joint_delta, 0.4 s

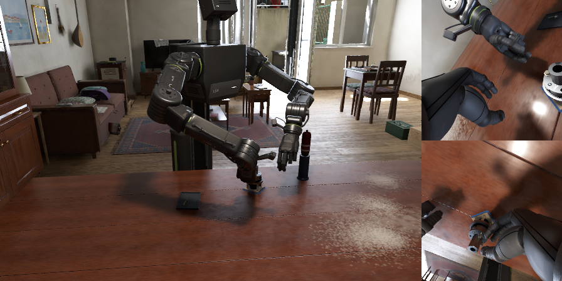R joints 68 52 -96 80 126 -75 75, 431 -188 114, -50 85 -14, 1 -16 -99, 16, tips 12 26 105, 20 53 106, 5 54 106, -8 34 55, -18 33 50. L joints 63 13 -80 83 64 -53 -3, 503 -106 121, 0 0 -100, -34 94 0, 30, tips 12 -18 104, 20 -61 105, 5 -61 105, -8 -34 55, -18 -33 50. Torso joints 747. Base. Camera 1053 -1011 582, -67 66 -33, 71 71 -1

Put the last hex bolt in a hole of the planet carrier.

R518511499519504491515501t500500500i500500500m500500500r500500500l500500500 L519504511521509475514501t500500500i500500500m500501499r500500500l500500500 B500500500
